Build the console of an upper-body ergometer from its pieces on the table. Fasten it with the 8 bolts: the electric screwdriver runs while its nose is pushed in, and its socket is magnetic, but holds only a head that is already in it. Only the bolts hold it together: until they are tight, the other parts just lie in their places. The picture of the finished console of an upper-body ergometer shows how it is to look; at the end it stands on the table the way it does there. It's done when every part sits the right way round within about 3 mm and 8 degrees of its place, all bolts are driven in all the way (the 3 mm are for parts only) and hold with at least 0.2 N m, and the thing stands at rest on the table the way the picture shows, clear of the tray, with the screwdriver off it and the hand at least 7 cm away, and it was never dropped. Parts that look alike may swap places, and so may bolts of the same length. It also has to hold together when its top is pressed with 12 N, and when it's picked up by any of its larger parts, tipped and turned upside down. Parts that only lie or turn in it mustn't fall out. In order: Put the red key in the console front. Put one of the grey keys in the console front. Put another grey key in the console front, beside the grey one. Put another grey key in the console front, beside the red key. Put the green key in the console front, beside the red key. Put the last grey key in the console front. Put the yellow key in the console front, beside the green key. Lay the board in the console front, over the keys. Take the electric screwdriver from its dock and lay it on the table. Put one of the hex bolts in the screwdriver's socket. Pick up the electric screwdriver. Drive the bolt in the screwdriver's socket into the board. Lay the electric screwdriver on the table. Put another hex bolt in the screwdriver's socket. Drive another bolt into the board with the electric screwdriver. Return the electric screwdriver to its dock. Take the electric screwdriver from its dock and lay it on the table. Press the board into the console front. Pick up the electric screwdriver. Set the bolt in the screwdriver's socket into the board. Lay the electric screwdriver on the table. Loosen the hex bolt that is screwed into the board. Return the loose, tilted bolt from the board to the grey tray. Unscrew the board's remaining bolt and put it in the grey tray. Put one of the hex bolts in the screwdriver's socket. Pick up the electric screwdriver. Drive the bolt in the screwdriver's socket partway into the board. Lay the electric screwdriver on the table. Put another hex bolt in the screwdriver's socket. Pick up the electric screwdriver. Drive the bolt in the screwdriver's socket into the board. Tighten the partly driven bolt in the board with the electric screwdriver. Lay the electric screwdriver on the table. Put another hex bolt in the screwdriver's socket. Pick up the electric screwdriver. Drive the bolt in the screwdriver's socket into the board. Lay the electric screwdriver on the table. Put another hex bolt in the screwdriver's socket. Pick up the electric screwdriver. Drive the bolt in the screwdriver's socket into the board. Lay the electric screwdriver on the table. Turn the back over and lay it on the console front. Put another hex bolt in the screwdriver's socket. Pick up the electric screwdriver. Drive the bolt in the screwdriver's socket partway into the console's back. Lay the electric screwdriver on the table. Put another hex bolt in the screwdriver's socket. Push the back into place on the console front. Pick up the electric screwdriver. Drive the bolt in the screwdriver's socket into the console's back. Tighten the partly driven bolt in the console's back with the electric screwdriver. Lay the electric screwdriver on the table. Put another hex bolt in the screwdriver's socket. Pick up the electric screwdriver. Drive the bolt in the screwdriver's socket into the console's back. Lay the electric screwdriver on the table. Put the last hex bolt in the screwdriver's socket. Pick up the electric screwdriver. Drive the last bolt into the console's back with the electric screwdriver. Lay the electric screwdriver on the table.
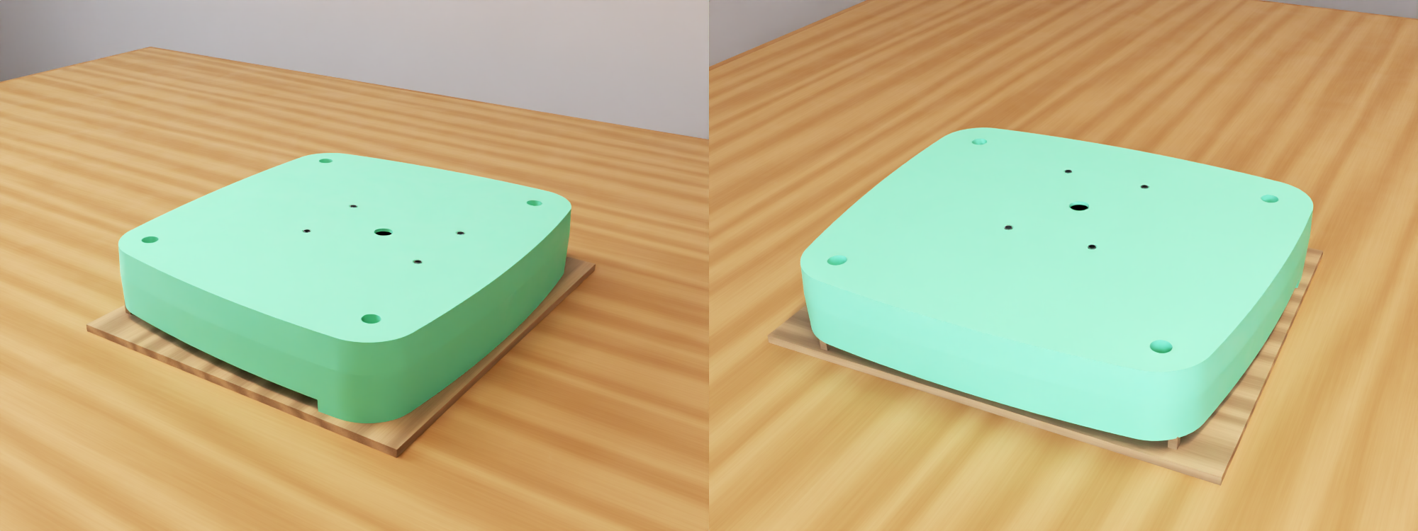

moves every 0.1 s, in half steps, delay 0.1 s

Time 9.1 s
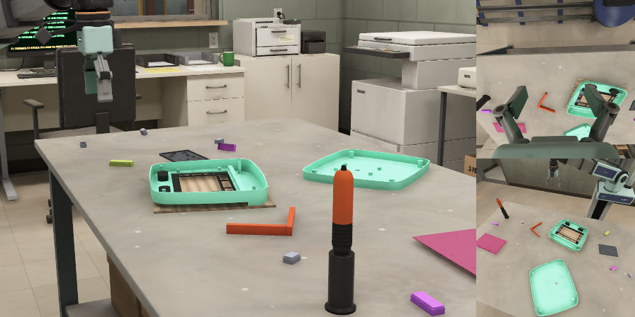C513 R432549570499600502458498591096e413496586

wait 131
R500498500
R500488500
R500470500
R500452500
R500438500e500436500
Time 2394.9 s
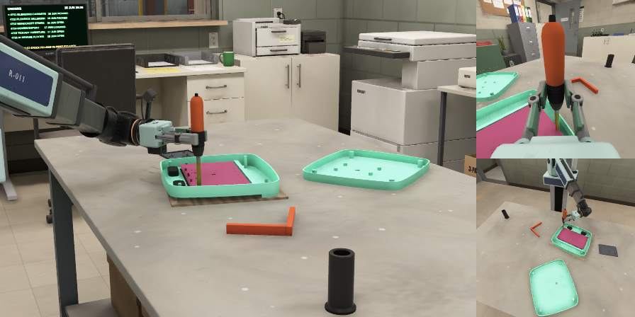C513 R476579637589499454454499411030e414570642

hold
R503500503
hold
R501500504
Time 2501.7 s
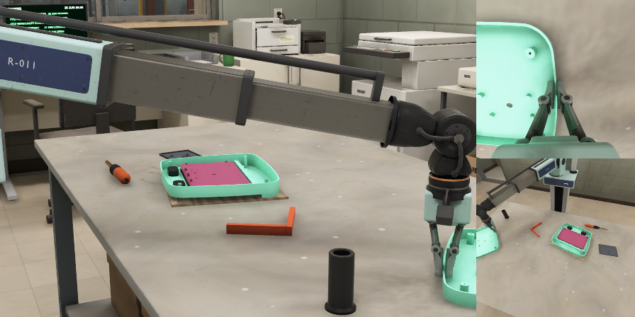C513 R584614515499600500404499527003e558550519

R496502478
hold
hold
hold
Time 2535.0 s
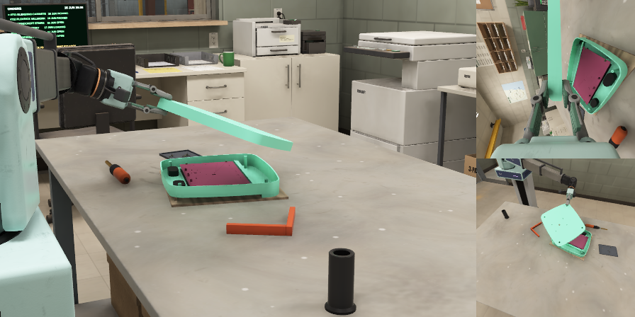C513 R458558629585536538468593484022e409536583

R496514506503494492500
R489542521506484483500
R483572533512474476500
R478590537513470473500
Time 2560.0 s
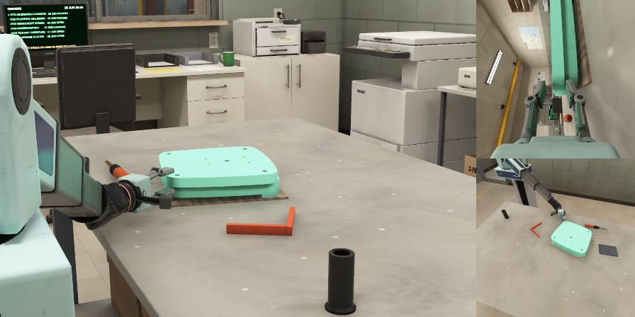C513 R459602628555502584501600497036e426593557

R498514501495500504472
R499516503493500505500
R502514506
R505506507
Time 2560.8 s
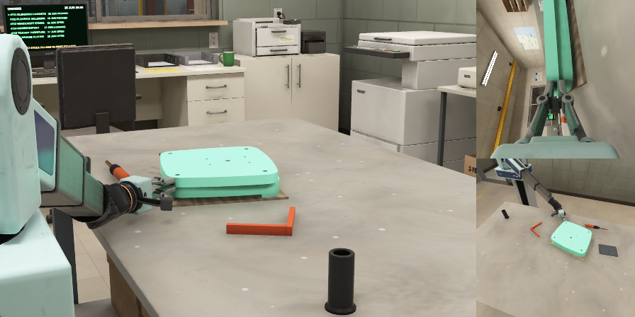C513 R459605630555506584498600494006e426593558

R507502508
R508500510
R506500510
hold
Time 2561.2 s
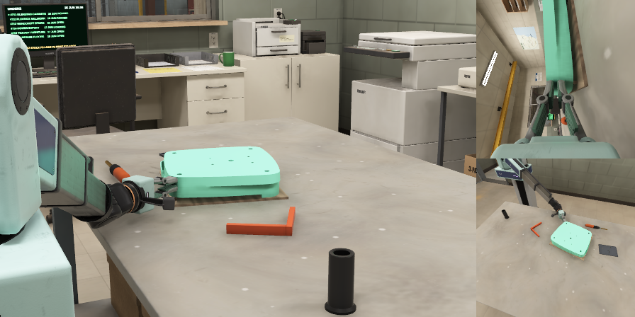C513 R460605631555506584498600494006e427593560

hold
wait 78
R500498500
R492494490
R488482481
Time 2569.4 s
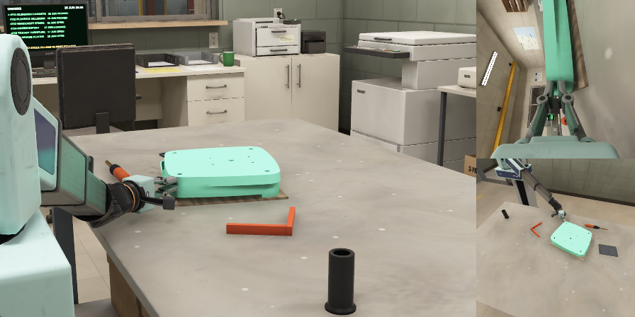C513 R460605631555506584498600494006e427593560

R484462476
R487440477
R488422481
R489424483
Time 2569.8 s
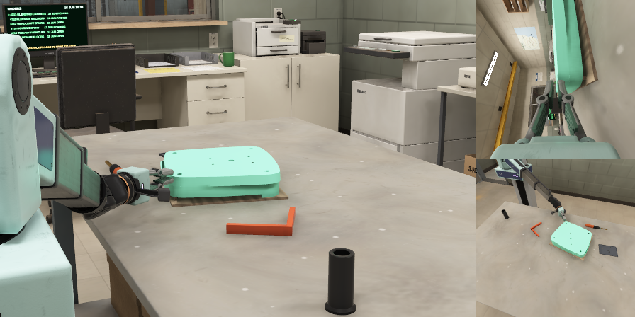C513 R458599628555506584498600494006e426588557

R493436488
R494460491
hold
R497492499
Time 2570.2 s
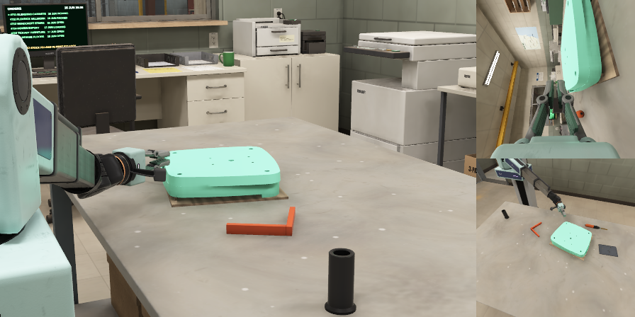C513 R457587625555506584498600494006e425578554

hold
hold
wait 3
B500503500
B500509500
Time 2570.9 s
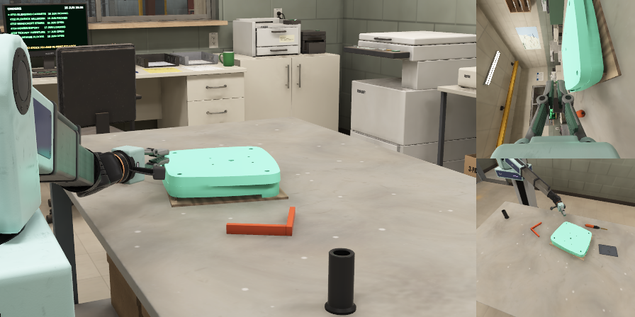C513 R457587625555506584498600494006e424577553

B500517500
B500525500
B500531501
B501537501
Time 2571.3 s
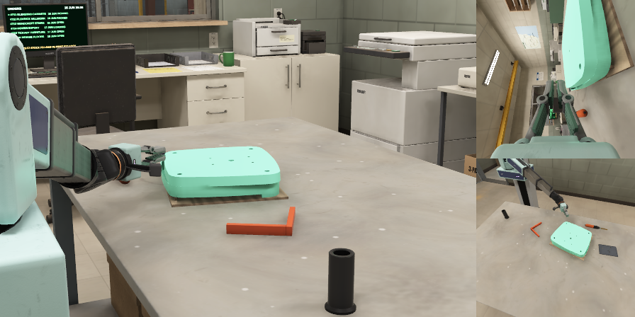C513 R453587632554506584498600494006e422577559

B501544501
B500550500
B500554501
B501558501
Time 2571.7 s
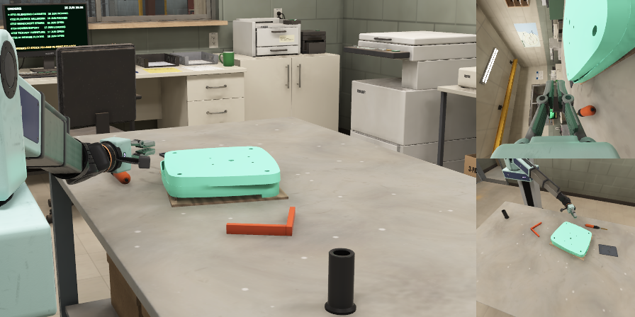C513 R445587651554506584498600494006e414577576

B502563501
B501566501
B500569501
B501571501
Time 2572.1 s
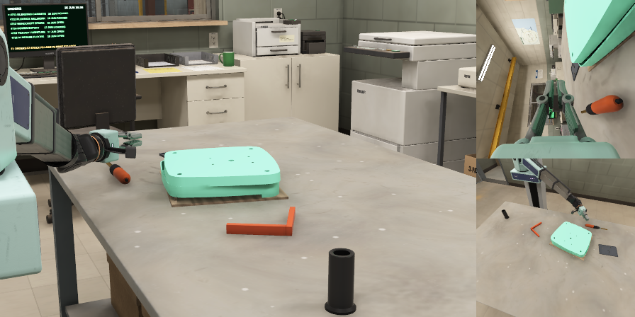C513 R435587673554506584498600494006e403577601

B502572501
B502572501
B501571501
B501570501
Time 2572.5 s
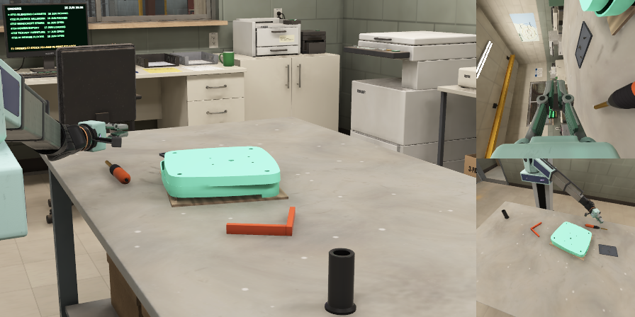C513 R420587705554506584498600494006e390577630

B502569501
B501567501
B501563501
B502559501
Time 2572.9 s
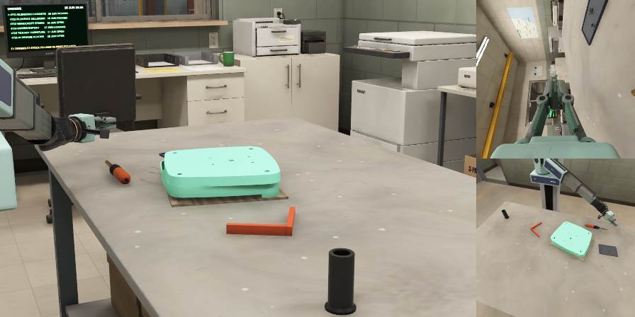C513 R407587733554506584498600494006e377577658

B501555500
B501550500
B501544501
B501537501
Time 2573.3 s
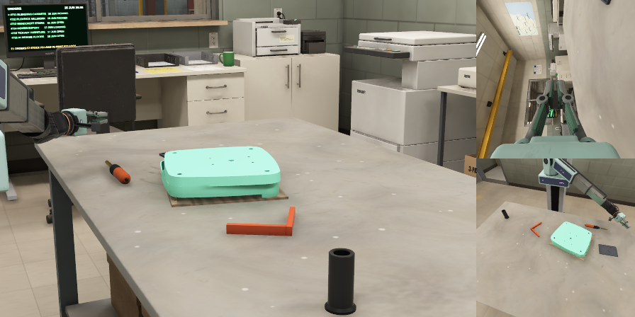C513 R398587754553506584498600494006e368577680

B501531500
B501524500
B500518500
B500510500
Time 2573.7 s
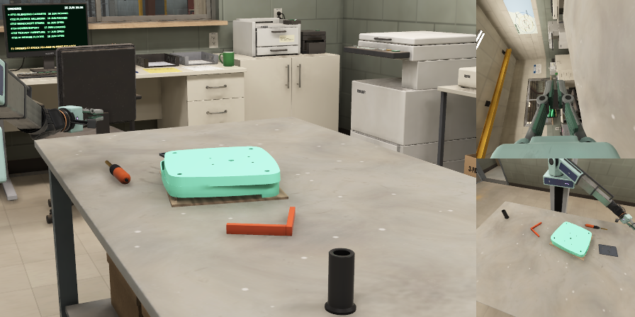C513 R393587765553506584498600494006e362577693

hold
hold
hold
hold
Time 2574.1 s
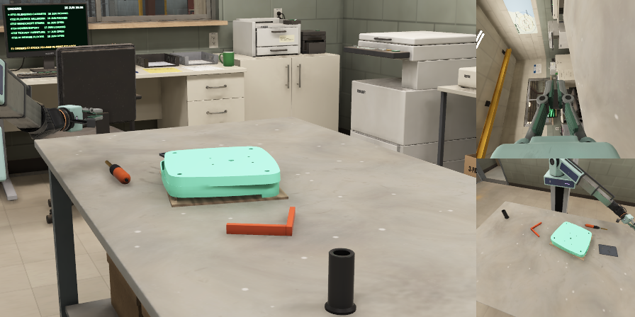C513 R392587767553506584498600494006e361577695

hold
hold
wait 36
R506500500499502498500
R523496498495506498500
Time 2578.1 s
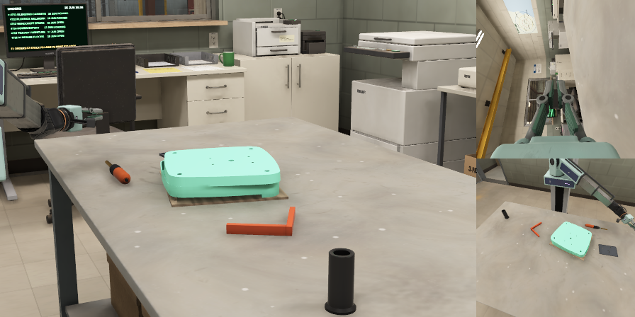C513 R392587767553506584498600494006e361577695

R545494495490514495500
R578488491482524492500
R603488488474532489500
R623490484465538488500
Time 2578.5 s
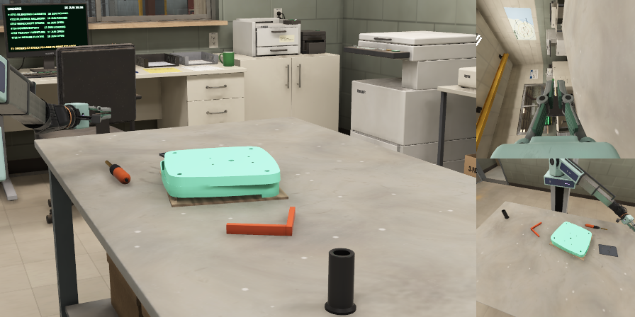C513 R401586766561510578501599487006e364575697

R628494480460540490500
R629504473452538493500
R624510466445536498500
R617516463441532504500
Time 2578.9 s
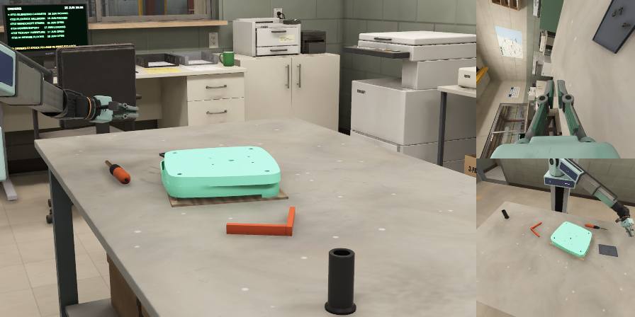C513 R421585763576521562502594466006e374568703

R603522462437526510500
R591528462437520514500
R578534463434514519500
R566538466435508525500
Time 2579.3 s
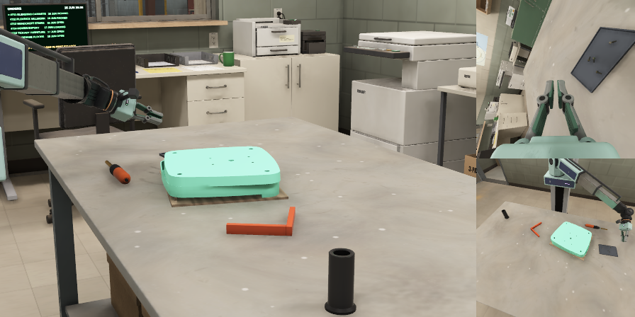C513 R441590755583545534489573432006e387560710

R553540466437502531500
R543542468440496534500
R535540469444490537500
R527536475445484541500
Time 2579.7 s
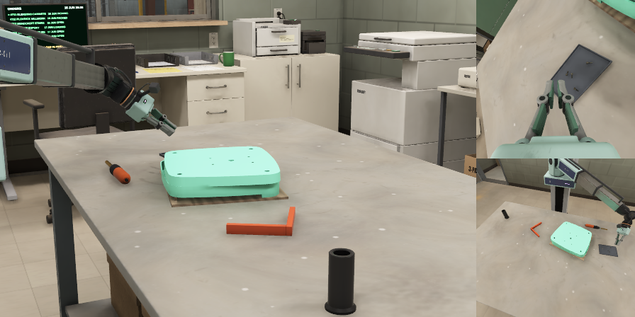C513 R450598750573567513479540411006e400555717

R517534476448478544500
R510530481454474546500
R506526483459472548500
R501520487464468551500
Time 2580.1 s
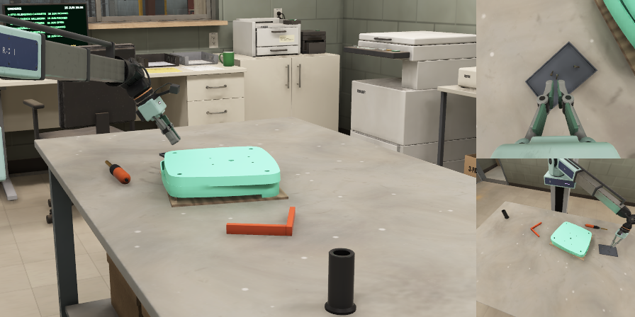C513 R453605746552585498486507401006e413551722

R496516489468464551500
R493512492475462553500
R490508495480460553500
R491502499484458553500
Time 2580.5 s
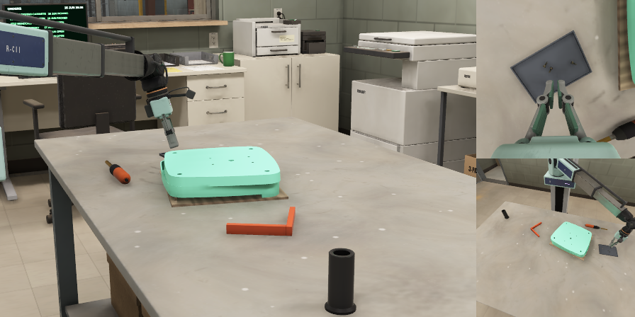C513 R451608744525596490508488401006e426547725

R488496503489456554500
R489490504495456553500
R487490505499456552500
R490498506500462545500
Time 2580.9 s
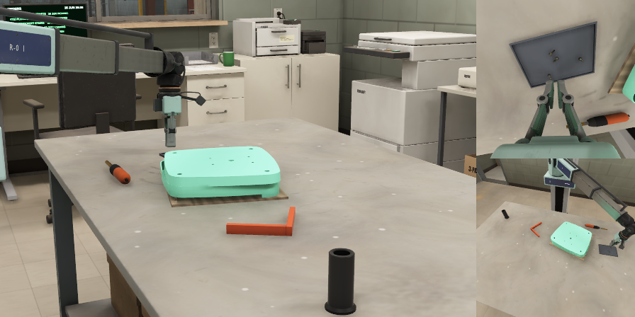C513 R448607745497599487538489408006e439545728

R493510505500470534500
R496524501500482522500
R499528498
R499522498
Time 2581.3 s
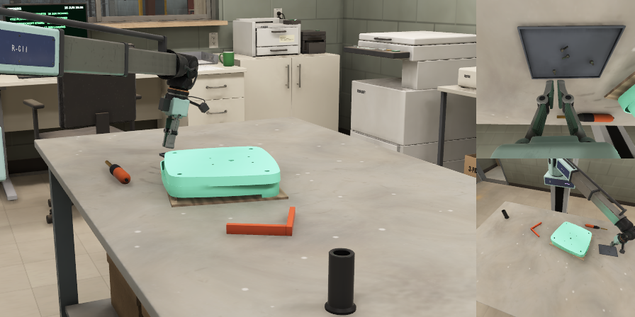C513 R446609745480597486554499416006e448547730

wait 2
R500502500500500500500
hold
R500500500
hold
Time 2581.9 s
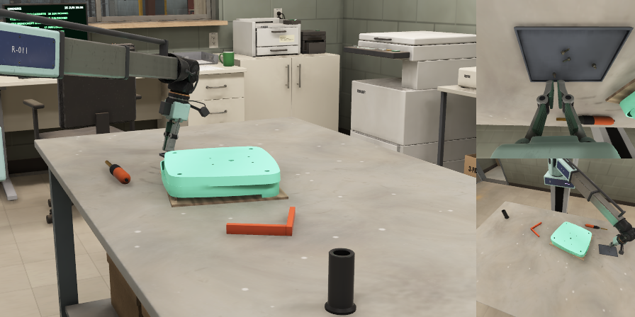C513 R446611745480597486554499416006e449550730

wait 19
R500504500
R498512501
R499520503
R499522503
R498518501
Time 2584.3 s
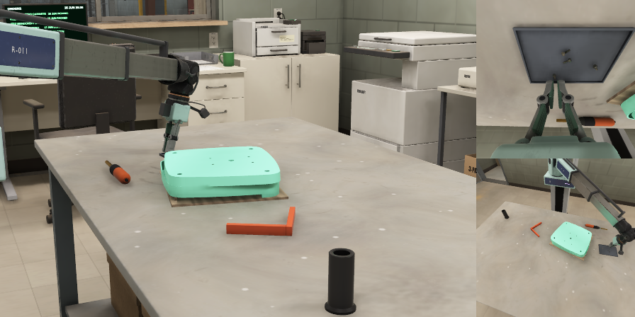C513 R446612745480597486554499416006e449552731

R498510501
hold
hold
R500502500500500500494
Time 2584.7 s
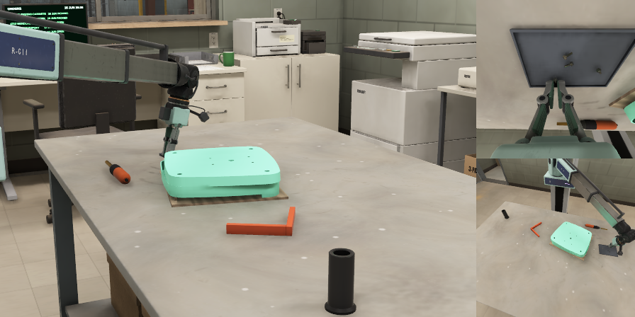C513 R445615745480597486554499416006e449554731

hold
hold
hold
hold
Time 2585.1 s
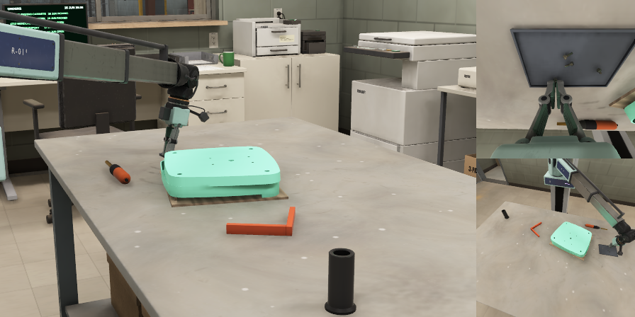C513 R445615745480597486554499416002e449554731

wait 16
R500490500
R500474500
R493462498502508499500
R480462493508520499500
R461474487514534497500
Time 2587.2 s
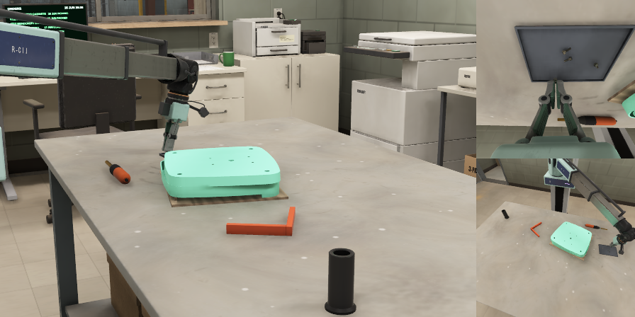C513 R445612746480597486554499416002e449550730

R446486482521548494500
R434494481524558491500
R430498480526562490500
R428498481527564492500
